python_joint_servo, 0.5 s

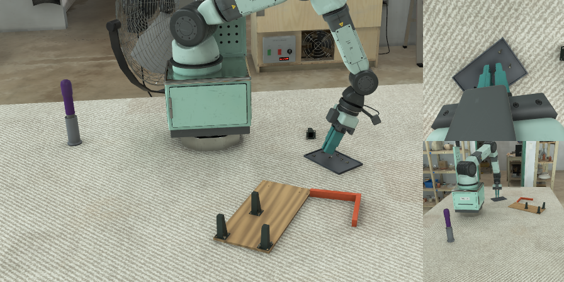R joints -66 61 5 95 -21 48 170, 187 346 37, 3 -41 -91, -100 -10 1, 11. Camera 1819 -7 840, -91 0 -42, 3 100 -4
arm.servo_j([-1.144, 1.073, 0.086, 1.662, -0.363, 0.832, 2.966])
arm.gripper.move(0.011)

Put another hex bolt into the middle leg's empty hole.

arm.servo_j([-1.313, 1.260, -0.096, 1.343, -0.192, 1.222, 2.847])
